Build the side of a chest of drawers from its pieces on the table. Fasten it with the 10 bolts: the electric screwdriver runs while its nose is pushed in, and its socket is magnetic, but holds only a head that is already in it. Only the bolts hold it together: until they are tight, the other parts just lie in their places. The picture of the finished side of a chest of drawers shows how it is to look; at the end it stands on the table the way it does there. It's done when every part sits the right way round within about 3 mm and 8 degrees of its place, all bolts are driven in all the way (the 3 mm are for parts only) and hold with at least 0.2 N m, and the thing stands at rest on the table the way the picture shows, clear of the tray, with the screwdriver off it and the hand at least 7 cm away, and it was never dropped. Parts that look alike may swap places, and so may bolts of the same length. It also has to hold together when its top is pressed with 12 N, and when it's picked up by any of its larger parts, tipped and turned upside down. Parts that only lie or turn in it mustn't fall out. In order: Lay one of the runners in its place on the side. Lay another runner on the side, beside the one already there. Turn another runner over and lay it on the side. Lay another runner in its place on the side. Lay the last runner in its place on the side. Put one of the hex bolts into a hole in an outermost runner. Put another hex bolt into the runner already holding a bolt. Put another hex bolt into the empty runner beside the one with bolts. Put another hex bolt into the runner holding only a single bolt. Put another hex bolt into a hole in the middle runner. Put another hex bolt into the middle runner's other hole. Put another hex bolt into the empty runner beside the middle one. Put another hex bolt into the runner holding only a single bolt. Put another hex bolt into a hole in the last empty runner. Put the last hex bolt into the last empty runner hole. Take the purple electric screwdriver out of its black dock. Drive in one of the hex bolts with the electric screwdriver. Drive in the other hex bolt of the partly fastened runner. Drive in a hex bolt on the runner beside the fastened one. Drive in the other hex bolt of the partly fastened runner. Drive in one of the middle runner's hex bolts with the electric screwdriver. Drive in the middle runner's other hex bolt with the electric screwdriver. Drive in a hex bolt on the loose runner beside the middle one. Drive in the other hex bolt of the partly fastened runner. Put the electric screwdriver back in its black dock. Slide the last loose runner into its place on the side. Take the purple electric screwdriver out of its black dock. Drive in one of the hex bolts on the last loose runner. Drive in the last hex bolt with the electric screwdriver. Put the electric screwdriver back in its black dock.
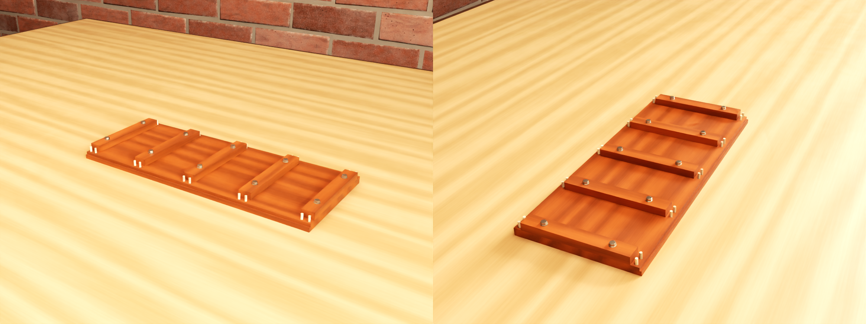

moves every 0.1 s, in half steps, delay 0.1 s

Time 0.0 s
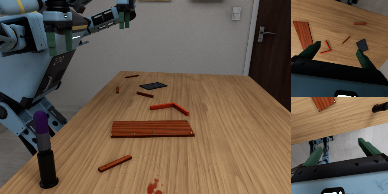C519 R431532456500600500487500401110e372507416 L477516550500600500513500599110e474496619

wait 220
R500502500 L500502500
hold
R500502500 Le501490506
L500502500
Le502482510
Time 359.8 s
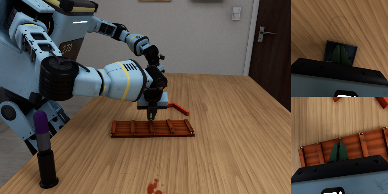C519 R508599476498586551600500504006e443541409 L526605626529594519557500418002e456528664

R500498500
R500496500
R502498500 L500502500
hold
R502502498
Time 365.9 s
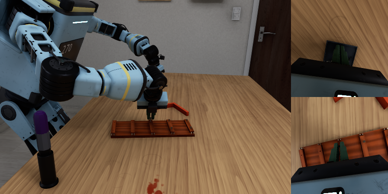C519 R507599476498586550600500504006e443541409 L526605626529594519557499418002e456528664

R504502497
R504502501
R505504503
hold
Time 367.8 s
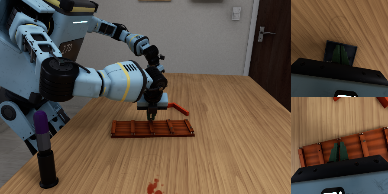C519 R508599476498586550600500504006e443542409 L526605626529594519557499418002e456528664

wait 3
R500504500
R500506500
R500508500
R500506500500500500514
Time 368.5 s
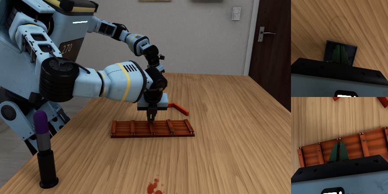C519 R508600476498586551600500504006e443542409 L526605626529594519557499418002e456528664

R500504500500500500509
hold
hold
R500498502 L500500500
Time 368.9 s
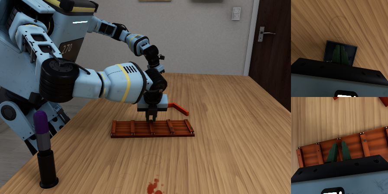C519 R507601476498586551600500504015e443542409 L526605626529594519557499418002e456528664

R500490502 L500492500
R500478502 L502480498
R501466504498500500500e507480493 L500464490496498501500
R500460512 L498460474490494500500e503482504
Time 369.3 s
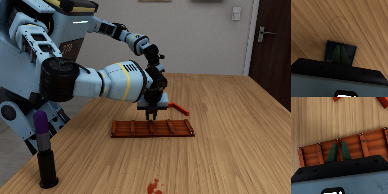C519 R508598476498586550600500504015e444540409 L526602626529594519557499418002e456527665

R500466526496500501500 L492472444478486500500
R501474542496500501500 L487486415466480502500
R503480550496500501500 L484494395456476505500
R505480554494500499500 L485492387454474506500
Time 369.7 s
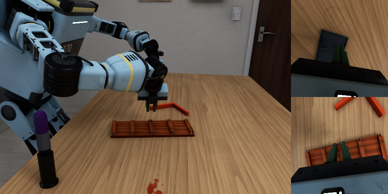C519 R508591483498588548600501504015e448538411 L524597612526596504566485426002e458527664

R505478554494500499500 L484492383453472508500
R503478554494500499500 L484490383453472512500e519516481
R503478554494500499500 L482488383454474514500
R503478554494500499500 L482488385456474516500
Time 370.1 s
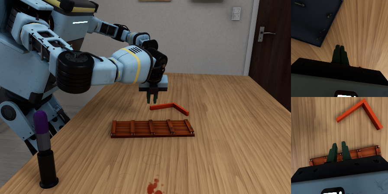C519 R509586495498590544600500504015e455537418 L521595587522594476581468450002e462531659

R503480554494500501500 L480492386457474520500
R505478554496500499500 L482488385455476522500e522532472
R503478554494500499500e535486537 L483488387455478524500
R503476554494500499500 L481488388458478527500
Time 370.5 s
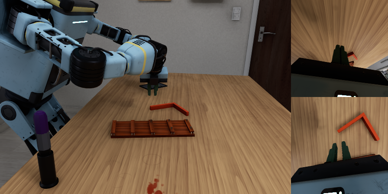C519 R510582506498592540600500504015e463535426 L516593562515585449593470477002e466539653

R503474554494500499500 L481486388458480529500
R501482553494500501500 L481488390460482529500
R503478550496500501500 L482488397462484529500
R504484544496500499500 L485488411468486526500
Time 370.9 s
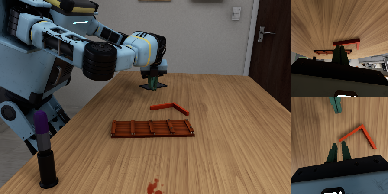C519 R510577518499593536600500504015e469532435 L512590538507569428599488497002e469548643

R501496532 L490492441479492518500
R502510522 L495494468490496510500
R500516512 L498498488
R497516509500500500500
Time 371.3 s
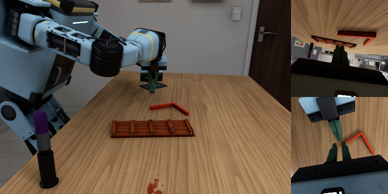C519 R511577524499594534600500504015e471533440 L510588527503559419600500504002e470552638

R499510504
hold
hold
hold
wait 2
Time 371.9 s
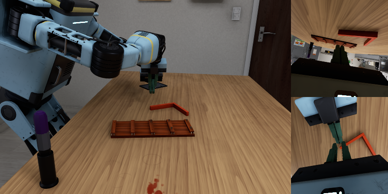C519 R511578525499594534600500504015e471533440 L510588527503559419600500504002e470552638

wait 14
R500502500
R500506502
R499512504
R497520507 Le502494502
R497526509 L500500500498500500500
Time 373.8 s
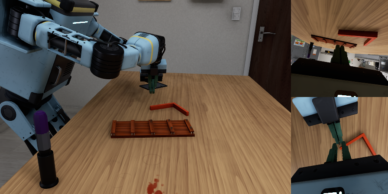C519 R510581526499594534600500504015e471535441 L510588527503559419600500504002e470552638

R499522508
R499512504
hold
hold
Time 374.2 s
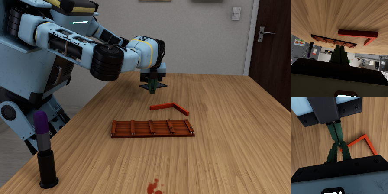C519 R510584527499594534600500504015e471536442 L510588527503558419600500504002e470552638

R500500500500500500485
hold
hold
hold
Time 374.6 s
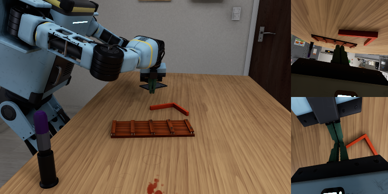C519 R510584527499594534600499504006e471536442 L510588527503558419600500504002e470552638

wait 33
L502500500500500500514
L502500500500500500508
hold
R502494498 L499498506
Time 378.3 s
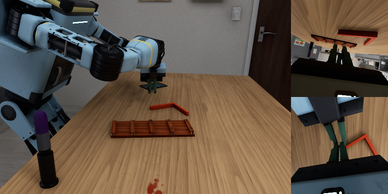C519 R510584527499594534600500504006e471536442 L510588527503558419600500504010e470552638

R501486494 L499494516
R501486480498500500500 L499492531504504497500
R502494463 L499494543509510492500
R502502439496500501500e484490454 L500498559515522483500
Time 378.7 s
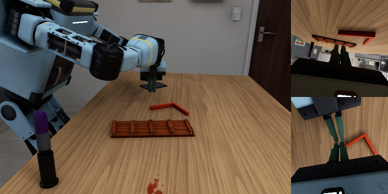C519 R510582524499594534600500504006e470535439 L510587532502560420600498502009e469549642

R500510415494500501500 L498506573524536474500
R499512401494500499500 L498510584529546471500
R497514397494500499500 L499512587531554470500
R498514395494500501500 L501512591530558473500
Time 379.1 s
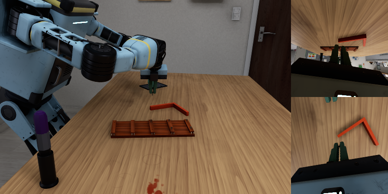C519 R510584506499595530600499504006e463534425 L510588548495574433594482472009e468542648

R498514395494500501500e457488438 L502512595528560475500
R498514395494500501500 L502512597527562479500
R499514397494500499500 L502512597527562481500
R499516397494500499500 L500510595526564485500
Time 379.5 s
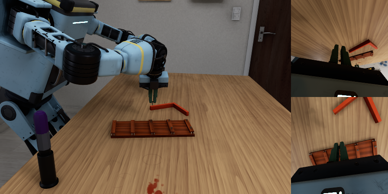C519 R509587483499597526600500504006e454532413 L511591568483587454568476431009e469536651

R499514399494500499500 L500510595522566488500
R499514413494500501500 L500508595521568492500
R498518431 L502508595520568497500e509476503
R499524460496500501500e486496488 L502506595518568501500
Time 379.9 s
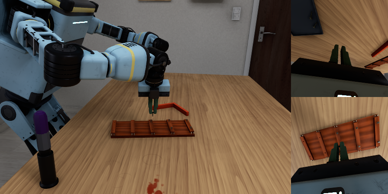C519 R509590463499598522600500504006e446531406 L511592589475594479525486404009e469532653

R501530482 L502506595519570505500
R501522496 L502506597518570509500
R500514500 L502506595517568513500
R500504500 L501504591513564516500
